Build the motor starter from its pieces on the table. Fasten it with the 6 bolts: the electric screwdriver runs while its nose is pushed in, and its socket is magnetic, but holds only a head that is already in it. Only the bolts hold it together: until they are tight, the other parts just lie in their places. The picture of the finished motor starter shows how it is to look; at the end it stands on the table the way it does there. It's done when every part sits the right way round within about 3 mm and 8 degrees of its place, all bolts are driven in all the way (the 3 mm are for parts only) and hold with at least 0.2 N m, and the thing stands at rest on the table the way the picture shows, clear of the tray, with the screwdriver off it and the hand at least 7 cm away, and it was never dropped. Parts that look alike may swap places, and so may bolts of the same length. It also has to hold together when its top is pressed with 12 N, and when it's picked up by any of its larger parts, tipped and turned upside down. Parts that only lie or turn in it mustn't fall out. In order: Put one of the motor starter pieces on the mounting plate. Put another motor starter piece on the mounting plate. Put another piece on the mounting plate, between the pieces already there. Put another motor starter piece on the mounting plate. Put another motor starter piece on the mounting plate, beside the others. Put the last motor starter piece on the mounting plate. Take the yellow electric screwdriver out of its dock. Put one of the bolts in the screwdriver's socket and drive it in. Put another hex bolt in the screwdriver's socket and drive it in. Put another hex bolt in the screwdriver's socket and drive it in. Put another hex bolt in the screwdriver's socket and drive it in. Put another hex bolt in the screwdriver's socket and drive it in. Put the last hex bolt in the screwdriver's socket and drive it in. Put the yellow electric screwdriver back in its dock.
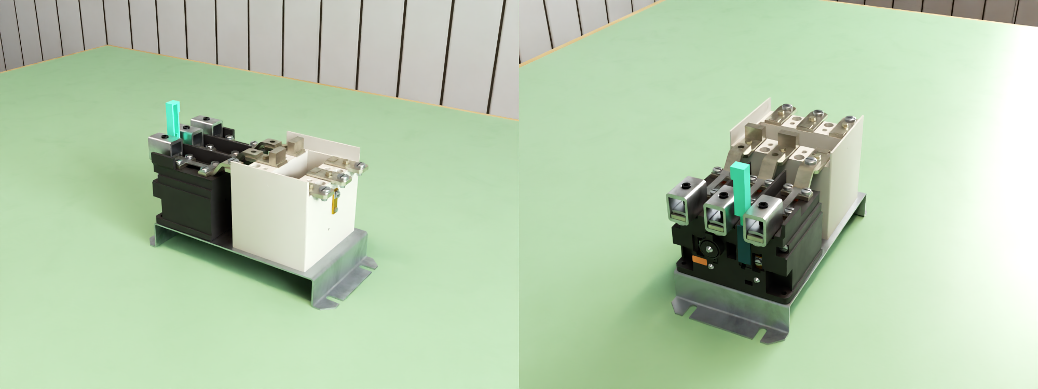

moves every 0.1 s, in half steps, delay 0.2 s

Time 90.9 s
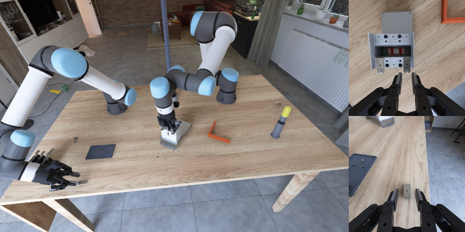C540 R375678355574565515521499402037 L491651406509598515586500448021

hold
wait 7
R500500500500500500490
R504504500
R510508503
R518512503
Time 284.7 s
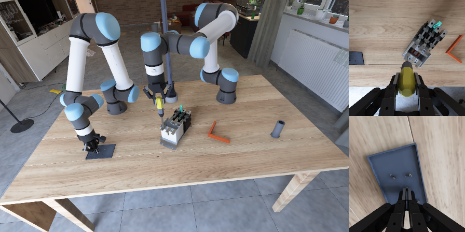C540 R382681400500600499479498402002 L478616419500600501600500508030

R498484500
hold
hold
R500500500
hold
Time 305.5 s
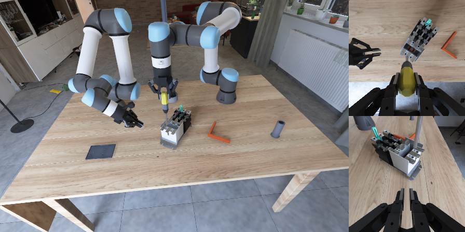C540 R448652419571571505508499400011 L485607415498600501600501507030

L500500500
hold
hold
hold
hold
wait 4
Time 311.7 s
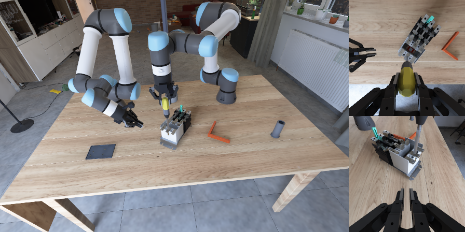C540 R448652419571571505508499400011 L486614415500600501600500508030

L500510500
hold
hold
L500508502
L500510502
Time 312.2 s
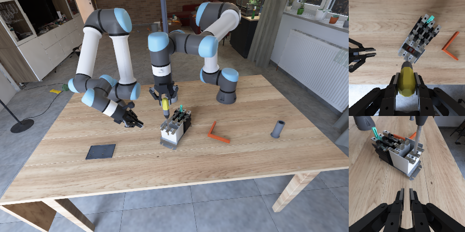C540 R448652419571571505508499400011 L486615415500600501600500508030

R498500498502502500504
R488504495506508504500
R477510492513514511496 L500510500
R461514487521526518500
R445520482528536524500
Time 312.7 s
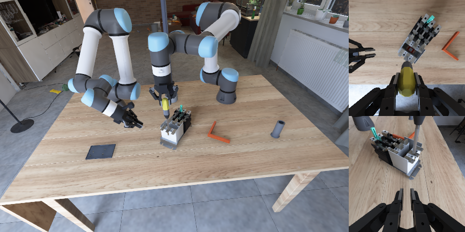C540 R447652419570571504505501400015 L486615415500600501600500508030

R436524477530544528500
R430526474531548533500
R428526474531552533500
R428528476527554532500 L500510500
R428528476523556534500
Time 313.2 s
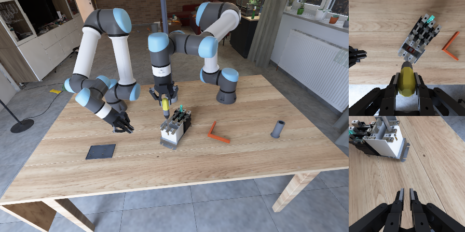C540 R432658414554584503469523408012 L486615415500600501600500508030

R428524474521558534500
R428524476518558532500
R428524478514558531500
R428526476511560533500 L500510502
R430526476508560531500
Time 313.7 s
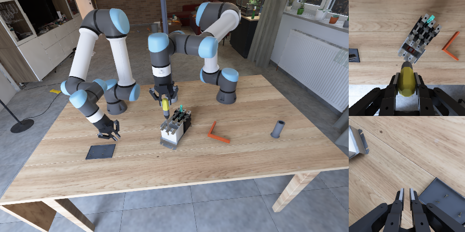C540 R413665407530595501422525443012 L486615415500600501600500508030

R434528479504556528500
R443532481502548526500 L500508500
R459536487500536520500
R475534490499524512500 L500510500
R486528495
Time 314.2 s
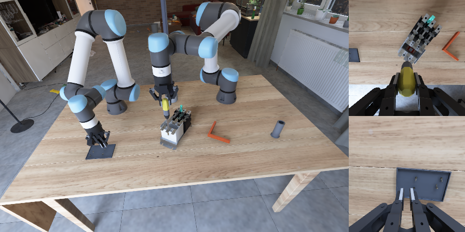C540 R394672401506600499400505493012 L486616415500600501600500508030

R496520498
R500510500500500502500
hold
R500500500
hold
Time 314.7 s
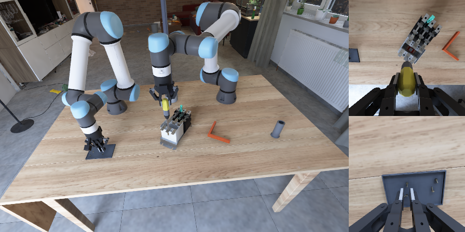C540 R391679400500600499400500504012 L486616415500600501600500508030

hold
hold
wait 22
R500504500
R500510500
R500516500
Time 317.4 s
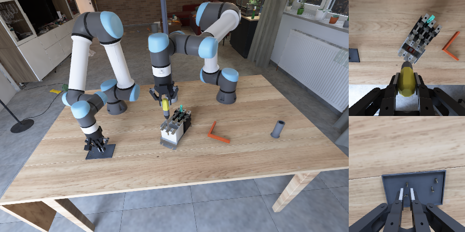C540 R391679400500600499400500504012 L486616415500600501600500508030

R500520500
R500516500
R500510500
R500508500
R500506500
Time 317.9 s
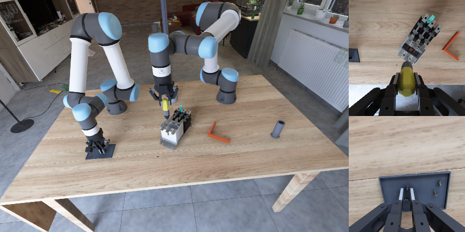C540 R391682400500600499400500504012 L486616415500600501600500508030

hold
R500504500500500500494
R500504500500500500494
R500504500500500500494
hold
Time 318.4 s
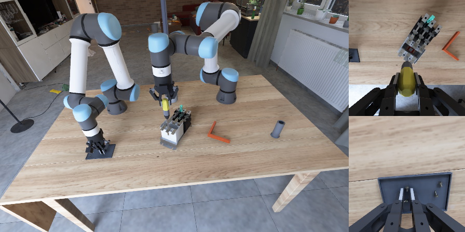C540 R391683400500600499400500504005 L486616415500600501600500508030

hold
hold
hold
hold
hold
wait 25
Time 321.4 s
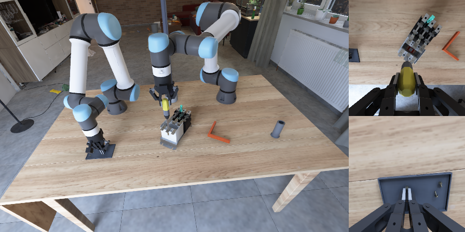C540 R391683400500600499400500504002 L486616415500600501600500508030

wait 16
R500502500
R500498500
R500494500
R500486500
R500478500
R500474500
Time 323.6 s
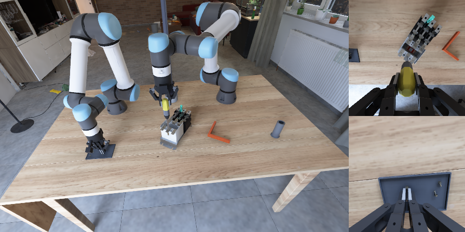C540 R391682400500600499400500504002 L486616415500600501600500508030

R500476500
R500482500
R500488500
hold
hold
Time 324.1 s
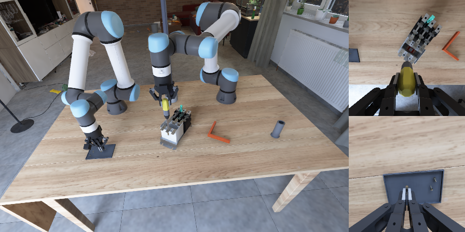C540 R391677400500600499400500504002 L486616415500600501600500508030

hold
hold
hold
hold
hold
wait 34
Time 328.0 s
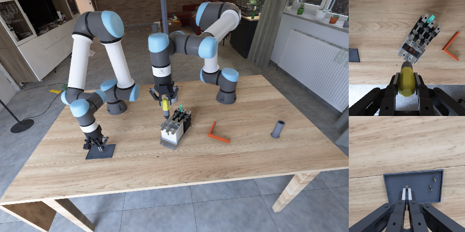C540 R391676400500600499400500504002 L486616415500600501600500508030

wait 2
R506496502500494498500 L500508500
R516490505500486494500 L500506500
R531482511499472486500 L500500500
R545474516498458480500 L500494500
R555468520496446474500 L500486502
R562462523494440469500 L500474502
R566460523490438469500 L500460502500500502500
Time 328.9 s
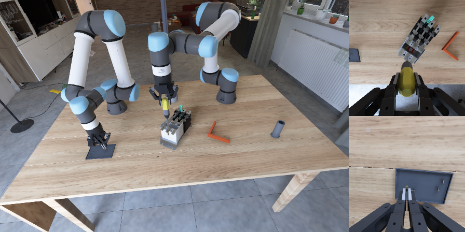C540 R397673402509600499402508484002 L486615415500600501600500508030

R568462524486438469500 L500458502500500506500
R568462526483438466500 L498462506499500514500
R568460526481440466500 L497470508498500524500
R568458524477442466500 L497482512497500536500
R570458524475444466500 L495492518496500546500
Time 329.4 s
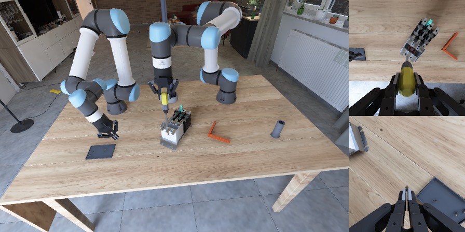C540 R415663409535594501432526432002 L485606416495600501600505508030

R570460524471444466500 L494502520496500550500
R568458524467446465500 L492508519496500548500
R564466523469452467500 L491512515497500540500
R561476519472462472500 L487516511496500530500
R555492514478472478500 L485522507498500520500
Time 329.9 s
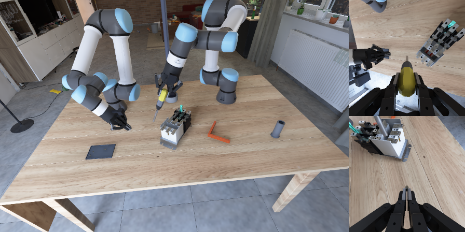C540 R433652415559580503484516403002 L484605420457590498590543507030

R545508510485482487500 L484522505499500510500
R532516505 L486518501
R520514502498498496500 L492512499
R510508501
L500500500
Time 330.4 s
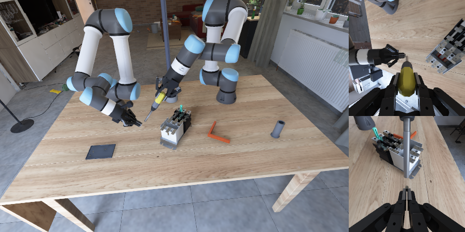C540 R447651419570571505508499400002 L480610422443582497582557507030

L500498500500500502500
hold
hold
hold
hold
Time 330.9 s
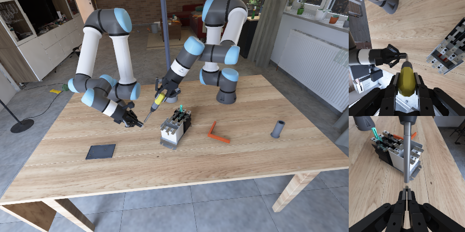C540 R448652419571571505508499400002 L479611421443582497582557507030

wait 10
L500500500
L496502500
L494504500
L494506500
L494506500
L496504500
L498502500
L498500498
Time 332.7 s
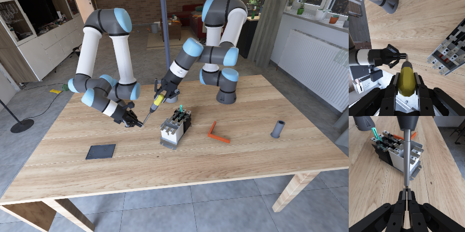C540 R448652419571571505508499400002 L478613421443582497582557507030

hold
L500500500
L502500502
L500498502
L498498502
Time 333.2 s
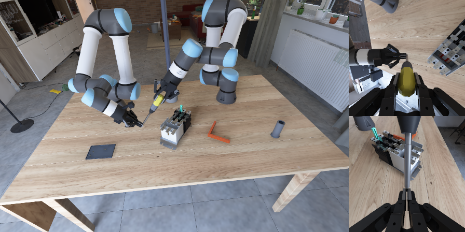C540 R448652419571571505508499400002 L478613421443582497582557507030

L498498500
L498498498
L498500498
hold
hold
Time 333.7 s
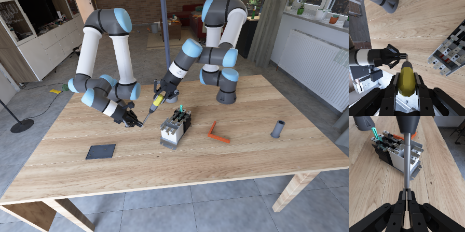C540 R448652419571571505508499400002 L477613421443582497582557507030

L502500500
hold
L500500500
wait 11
L500500500496504500500
L500500500488516499500
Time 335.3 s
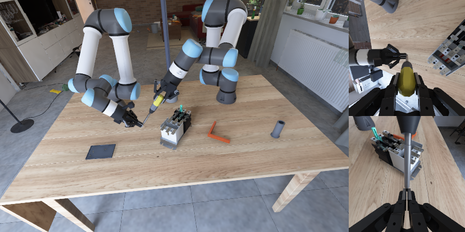C540 R448652419571571505508499400002 L477613421443582497582557507030

L500500500482528501500
L500500500478532500500
L500500500480526500500
L500500500490514499500
hold
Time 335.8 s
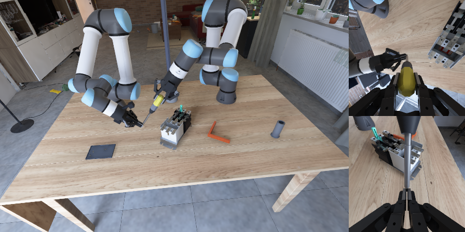C540 R448652419571571505508499400002 L478614421443582497581556482030

hold
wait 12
L498500500496506500500
L498500500488518501500
L500500500480526500500
L500500500478530500500
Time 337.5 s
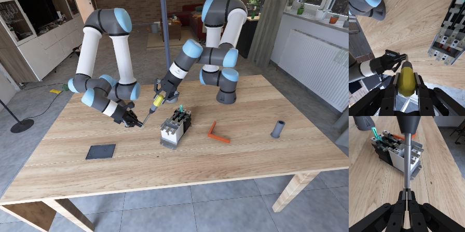C540 R448652419571571505508499400002 L478614421443582497580555476030

L500500500482526499500
L500500500490514499500
hold
hold
hold
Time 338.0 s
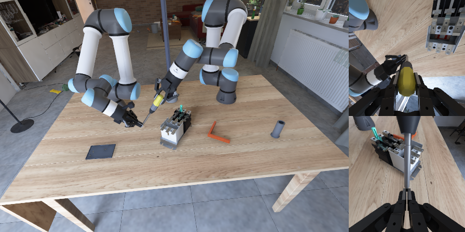C540 R448652419571571505508499400002 L478614421443582497572549451030

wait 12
L500500500494508502500
L500500500486520501500
L500500500480528500500
L498500500478532498500
L498500500482524499500
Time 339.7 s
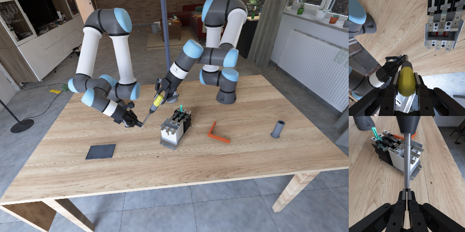C540 R448652419571571505508499400002 L478614421442582497567545441030

L500500500492512501500
hold
hold
L498500500500500500500
hold
